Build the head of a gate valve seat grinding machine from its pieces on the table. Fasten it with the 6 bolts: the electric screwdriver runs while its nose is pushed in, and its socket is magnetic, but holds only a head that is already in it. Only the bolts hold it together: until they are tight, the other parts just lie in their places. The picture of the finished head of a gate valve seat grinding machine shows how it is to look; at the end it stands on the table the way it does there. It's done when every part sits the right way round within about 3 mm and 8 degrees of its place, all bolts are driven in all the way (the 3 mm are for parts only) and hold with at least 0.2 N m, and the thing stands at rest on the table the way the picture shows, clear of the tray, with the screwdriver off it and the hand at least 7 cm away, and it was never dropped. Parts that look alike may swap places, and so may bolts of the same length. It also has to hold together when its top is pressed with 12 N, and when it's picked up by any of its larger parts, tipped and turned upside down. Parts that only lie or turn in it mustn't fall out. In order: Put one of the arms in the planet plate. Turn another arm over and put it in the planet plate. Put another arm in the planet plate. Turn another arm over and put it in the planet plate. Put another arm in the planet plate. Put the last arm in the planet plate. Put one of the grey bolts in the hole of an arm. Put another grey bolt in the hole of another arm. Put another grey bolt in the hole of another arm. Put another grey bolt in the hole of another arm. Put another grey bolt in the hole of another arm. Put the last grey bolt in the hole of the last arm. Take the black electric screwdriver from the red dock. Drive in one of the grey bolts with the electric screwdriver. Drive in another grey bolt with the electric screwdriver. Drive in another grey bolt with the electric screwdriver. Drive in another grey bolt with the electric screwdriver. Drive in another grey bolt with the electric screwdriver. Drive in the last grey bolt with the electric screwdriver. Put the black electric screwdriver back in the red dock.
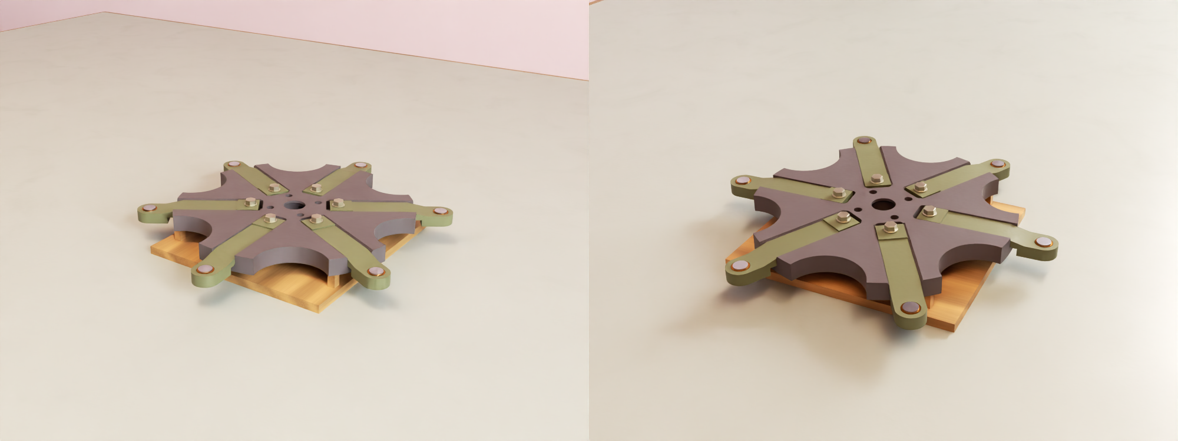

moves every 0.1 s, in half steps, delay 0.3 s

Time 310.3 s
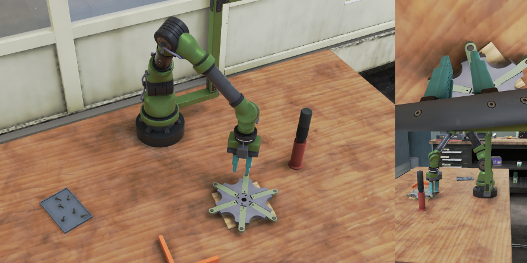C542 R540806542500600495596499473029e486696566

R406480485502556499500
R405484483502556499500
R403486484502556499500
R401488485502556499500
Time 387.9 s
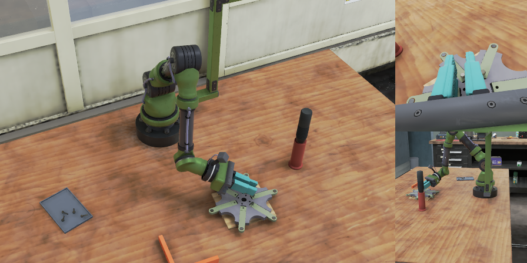C542 R551801520592536486487495401016e496706553

R406492489453472531500
R402494487453468531500
R402496487453466531500
R402496489456464532500
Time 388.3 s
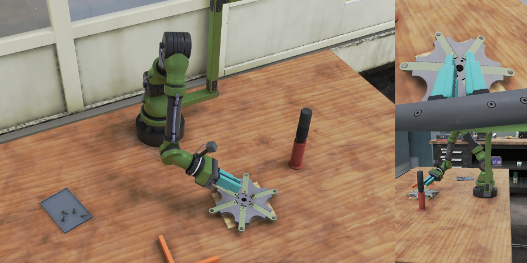C542 R534799518586549487505466406016e489700560

R402498489459462533500
R401498488461460532500
R401500488462458531500
R401500488462456531500
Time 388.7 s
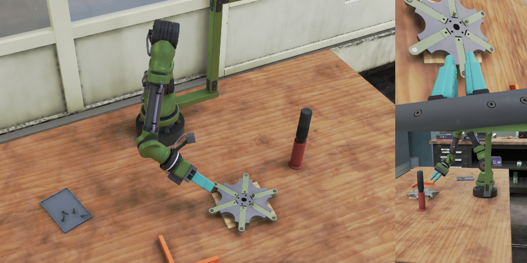C542 R513798515576564489538442428016e482696564

R401500488464454530500
R402500489469452530500
R402500489471450530500
R402500489473450529500
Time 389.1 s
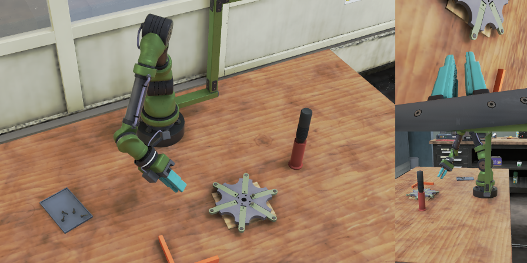C542 R489797512561579490573439469016e477695566

R401502488475448528500
R401504488477446529500
R401506488479446528503e486512480
R401510488481444527500
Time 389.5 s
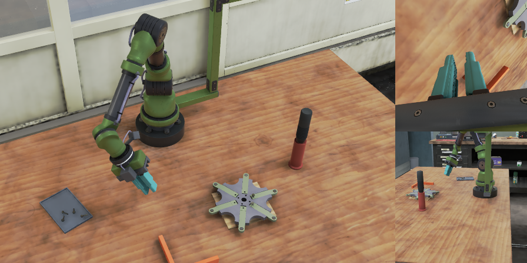C542 R470797510548588493588453506016e472696564

R401512488484442528500
R402512487486442529500
R403514488490442527496
R403516488492442526500
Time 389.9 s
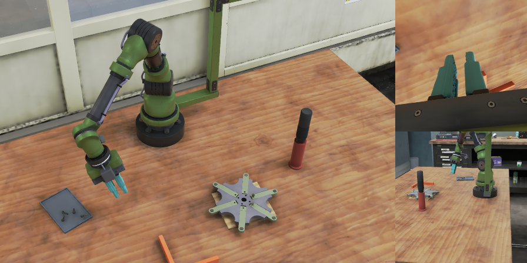C542 R448799508531595496584475548016e468699559

R410516487493446525500
R418516489497450523506
R433516492499458519500
R450516494501468513500
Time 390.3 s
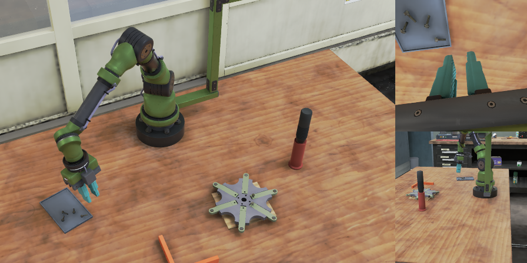C542 R427802505513599498558494581015e462703554

R470514496501480509500
R485516497
R496512500499498503500
R498506501
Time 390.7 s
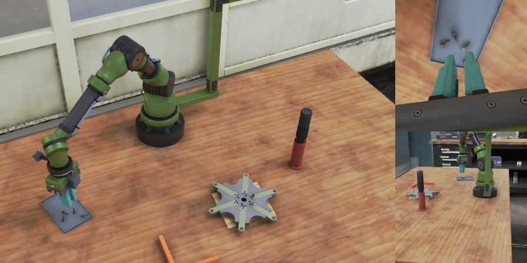C542 R414805504501600500533499594015e458707551

hold
hold
hold
hold
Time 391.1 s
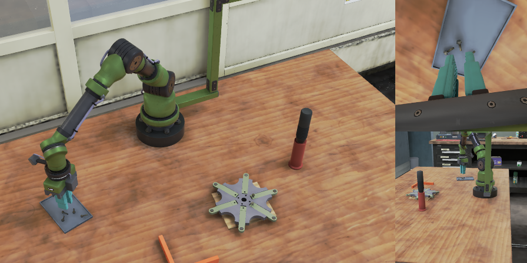C542 R413807504500600500531500595015e458707551

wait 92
R497504499499500498500
R489514502498500497500
R482524505498500492500
R476530507497500490500
R476532507497502490500
R482528505498502492500
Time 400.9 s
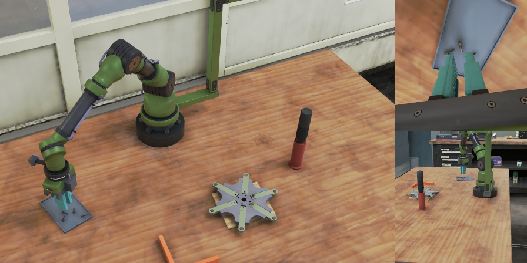C542 R411809504502600499532500595015e455709550

R491522505
R497516502
R500514500
R500512500
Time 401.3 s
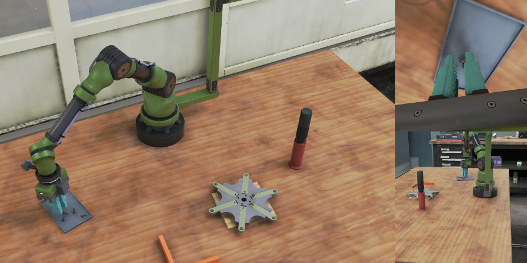C542 R407816505508600497532500595015e449713549

R500508500
R500504500
R500504500500500500485
hold
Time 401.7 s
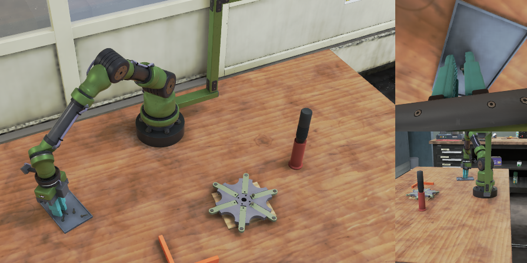C542 R407818505508600497532500595015e448714548

hold
hold
hold
hold
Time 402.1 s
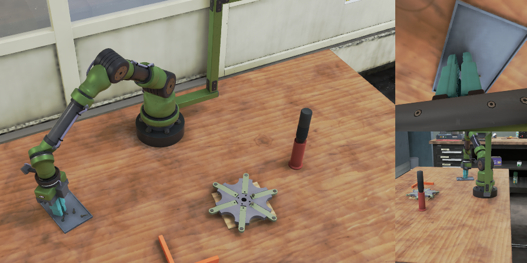C542 R407818505508600497532500595008e448714548

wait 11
R500500500
R500488500
R505476501499502498500
R515468503500510496500
R532468507502520492500e524480509
R552466510504532486500
R568466510505544481500
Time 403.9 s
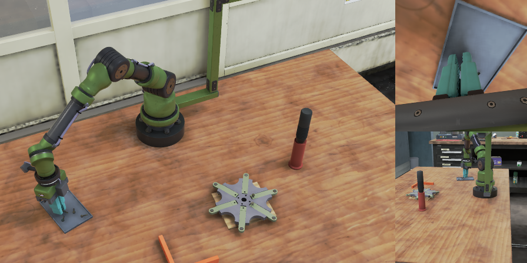C542 R408815505509600497534500594008e449711550

R580464512508552477500
R590462513511556475500
R598462513513558474500
R602466513516558472500
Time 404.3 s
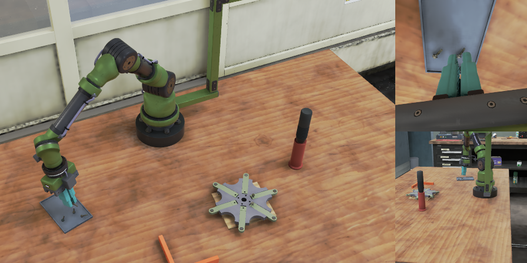C542 R420808507519598496558493581008e456706554

R605470511518558471500
R607474510520558470500
R610478511524556470500
R611482508527554471500
